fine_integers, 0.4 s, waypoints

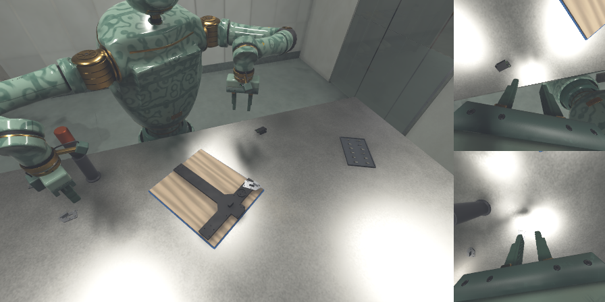R 399 -475 113, 0 0 -100, 100 10 0, 24. L 441 129 122, 0 0 -100, -77 -64 0, 44. Base. Camera 923 -396 643, -50 46 -73, 68 73 0
39859,-47497,11260,21105,23265,40,2379,44051,12867,12243,28434,-13343,19,4413,0,0,0

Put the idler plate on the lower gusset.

35920,-52444,4775,21157,23176,-85,2379,44059,12870,12238,28441,-13345,17,4413,1,1,2
